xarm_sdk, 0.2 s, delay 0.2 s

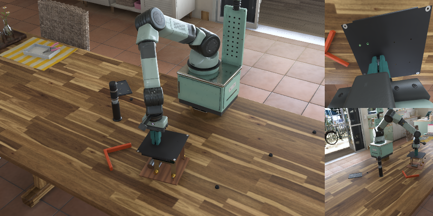R 509 23 155, 1 1 -100, -21 98 0, 8. Camera 1577 808 1263, -67 -47 -58, -55 83 -4
arm.set_servo_cartesian([509.1, 23.3, 154.8, 179.8, 0.4, -168.1])
arm.set_gripper_position(69)

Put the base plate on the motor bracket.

arm.set_servo_cartesian([508.5, 24.6, 131.5, 180.0, 0.0, -167.6])
arm.set_gripper_position(1)
